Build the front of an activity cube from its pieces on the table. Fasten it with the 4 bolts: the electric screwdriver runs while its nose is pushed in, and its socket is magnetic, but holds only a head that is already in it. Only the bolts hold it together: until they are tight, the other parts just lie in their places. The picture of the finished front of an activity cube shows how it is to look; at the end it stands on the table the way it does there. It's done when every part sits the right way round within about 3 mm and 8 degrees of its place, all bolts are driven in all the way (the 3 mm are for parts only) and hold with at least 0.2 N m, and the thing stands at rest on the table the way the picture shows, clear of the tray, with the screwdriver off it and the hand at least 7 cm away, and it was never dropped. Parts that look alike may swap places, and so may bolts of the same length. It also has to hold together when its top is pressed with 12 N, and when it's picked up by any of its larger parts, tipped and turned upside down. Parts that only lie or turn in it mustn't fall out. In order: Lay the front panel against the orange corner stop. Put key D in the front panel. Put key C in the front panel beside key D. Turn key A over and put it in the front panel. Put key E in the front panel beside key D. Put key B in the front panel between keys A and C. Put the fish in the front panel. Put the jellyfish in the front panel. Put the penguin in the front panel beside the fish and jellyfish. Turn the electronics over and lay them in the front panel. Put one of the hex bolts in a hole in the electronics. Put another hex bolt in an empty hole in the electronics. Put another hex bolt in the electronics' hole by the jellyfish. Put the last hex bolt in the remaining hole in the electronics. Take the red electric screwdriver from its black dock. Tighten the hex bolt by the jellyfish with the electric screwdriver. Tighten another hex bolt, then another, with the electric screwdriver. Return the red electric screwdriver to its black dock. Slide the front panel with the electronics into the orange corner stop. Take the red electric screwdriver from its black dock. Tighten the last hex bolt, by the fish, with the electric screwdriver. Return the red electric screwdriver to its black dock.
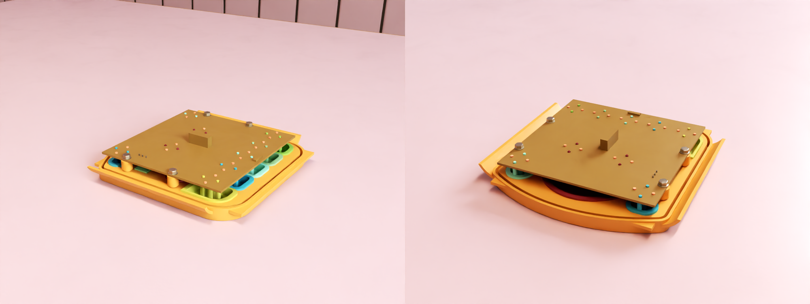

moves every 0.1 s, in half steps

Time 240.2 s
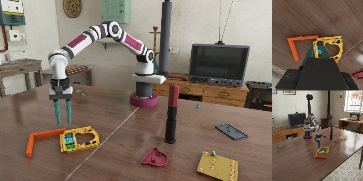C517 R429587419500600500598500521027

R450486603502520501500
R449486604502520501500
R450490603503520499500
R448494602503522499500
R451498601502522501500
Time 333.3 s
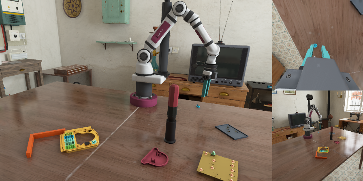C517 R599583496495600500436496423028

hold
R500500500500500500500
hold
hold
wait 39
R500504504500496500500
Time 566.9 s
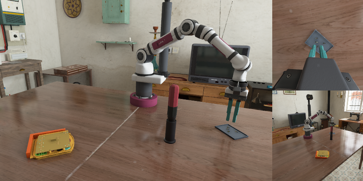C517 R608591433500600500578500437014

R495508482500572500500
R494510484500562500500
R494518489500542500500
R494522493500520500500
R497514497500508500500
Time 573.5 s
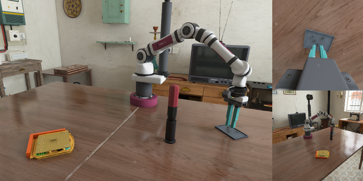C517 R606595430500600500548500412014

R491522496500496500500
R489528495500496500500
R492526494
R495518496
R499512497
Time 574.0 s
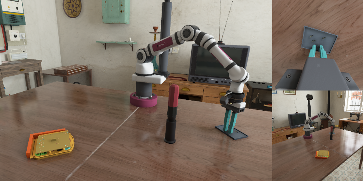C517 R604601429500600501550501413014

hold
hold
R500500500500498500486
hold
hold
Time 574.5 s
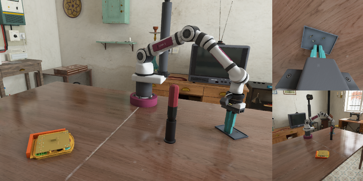C517 R604602429500600500550501414007

hold
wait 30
R498492499
R499476497500502500500
R486464487500504500500
R459464465499506502500
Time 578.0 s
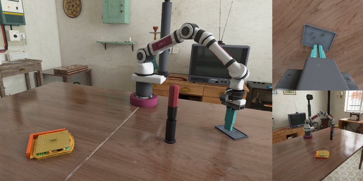C517 R602596427500600500549500413006

R432470447500508504500
R420482434498508508500
R417490431498508510500
R416494430498508510500
R413492431498508510500
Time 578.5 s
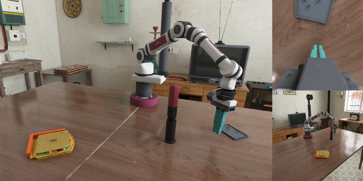C517 R581592410494600500542502409006

R408490433497508512500
R404490436496508514500
R403490438495508515500
R401492439497508516500
R399496438496508518500
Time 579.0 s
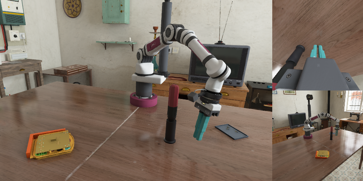C517 R555590394483599499535505406006

R395498440493508519500
R396496449492508523500
R395494456493508525500
R391496460493506525500
R389494464492506527500
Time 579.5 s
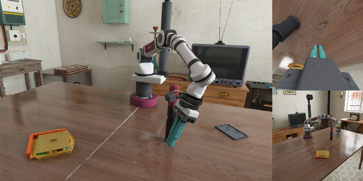C517 R527589383464593496527506404006

R388490466491506529500
R386486469490506531500
R385486473489506533500
R384486479491506533500
R383488486490504535500
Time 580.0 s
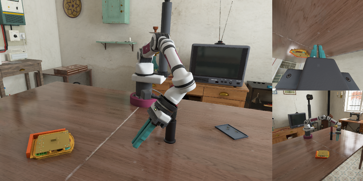C517 R497585377441580493520506402006

R381488491490504535500
R383488496490502535500
R382488503490502535500
R384490508491502533500
R384494517491502533500
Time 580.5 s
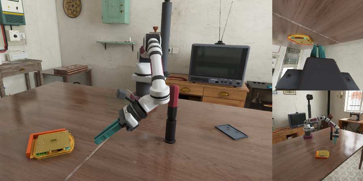C517 R467582378420559489516504401006

R385498524491502533500
R390502533490502531500
R396508538490500531500
R412520537493500530500
R435538531495500526500
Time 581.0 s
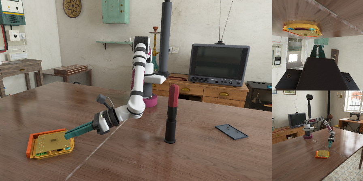C517 R441585387407535486515501401006

R458548525494500522500
R481546513496500514500
R496532505
R500516500
hold
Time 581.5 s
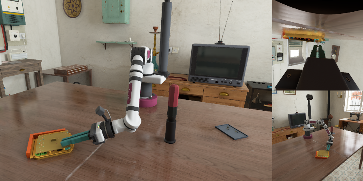C517 R437593389405527486515500401006

hold
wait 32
R500502500
R500504500
R500506500
R500506500
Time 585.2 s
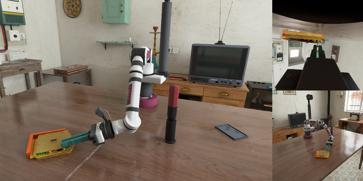C517 R437594389405527486515500401006

hold
R501502498
R501502498
R502504501
hold
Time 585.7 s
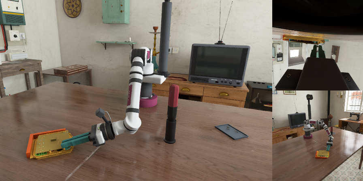C517 R437595389405527486515500401006

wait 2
R502500501
hold
R498500499
hold
R498500499
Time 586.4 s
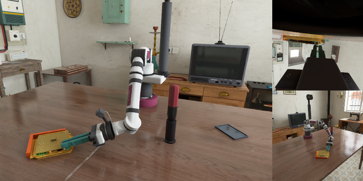C517 R437595389405527486515500401006

R499500497
hold
R500502500
R501504503
hold
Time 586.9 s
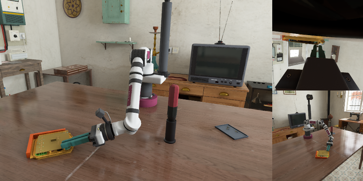C517 R437595389405526485515500401006

R501506503
hold
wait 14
R501504503
R501500503
R501498503
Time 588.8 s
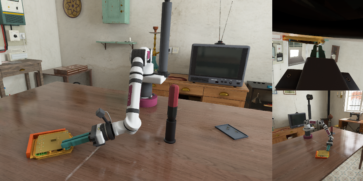C517 R437595390405527486515500401006

R499494502
R500494500
R500496500
hold
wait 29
R500500500498500499500
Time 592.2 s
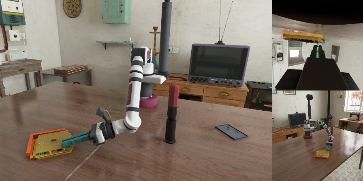C517 R437594390405527486515500401006

R500502500496502498500
R500502500496502498500
R501502498496502500500
R501502498
R500502500
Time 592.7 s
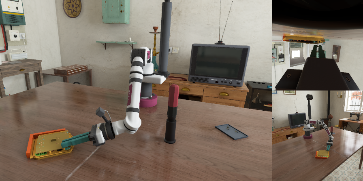C517 R437594389405527486513497401006

R500502500
R500504500
hold
hold
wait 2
R499504502
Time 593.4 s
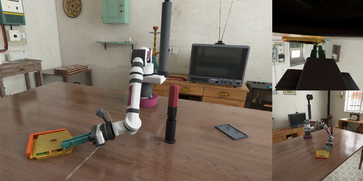C517 R437595389405526486514497401006

hold
R498504499
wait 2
R502502501
hold
R499502502
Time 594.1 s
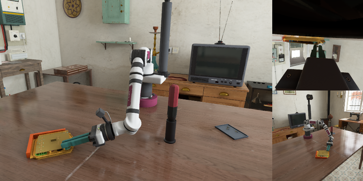C517 R437595389405526486514497401006

hold
R497502501
hold
R501502498
hold
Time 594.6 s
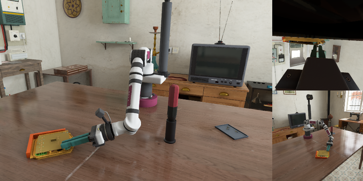C517 R437595389405527486513497401006

R500502500
hold
R502502501
R502502501
hold
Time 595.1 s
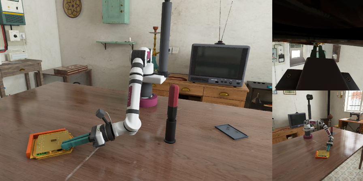C517 R437595389405527486514497401006

hold
hold
hold
hold
hold
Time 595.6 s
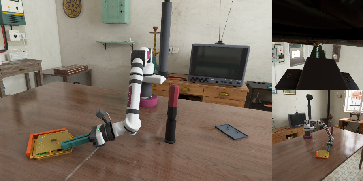C517 R437595389405527486514497401006

hold
hold
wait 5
R500500500500500500515
R500500500500500500507
hold
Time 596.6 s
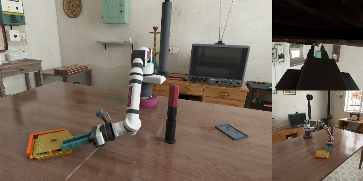C517 R437595389405526486514497401021

hold
hold
hold
hold
hold
hold
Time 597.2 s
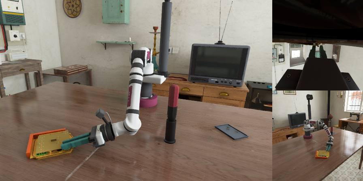C517 R437595389405527486514497401013

hold
hold
hold
hold
hold
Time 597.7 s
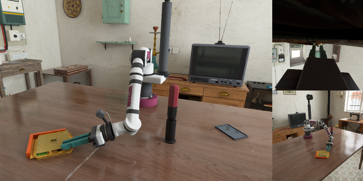C517 R437595389405527486514497401013

hold
hold
hold
hold
hold
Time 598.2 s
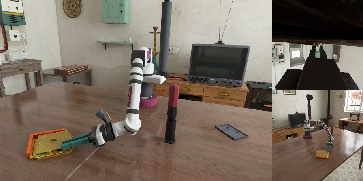C517 R437595389405527486514497401013

hold
hold
hold
hold
hold
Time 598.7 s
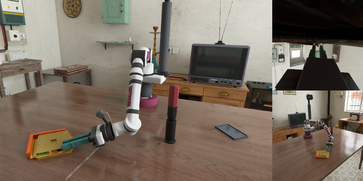C517 R437595389405527486514497401013

hold
hold
hold
hold
hold
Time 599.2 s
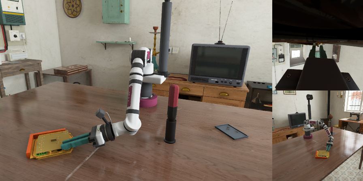C517 R437595389405527486514497401013

hold
hold
hold
hold
hold
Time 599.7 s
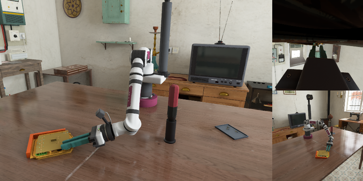C517 R437595389405527486514497401013

hold
hold
hold
hold
hold
hold
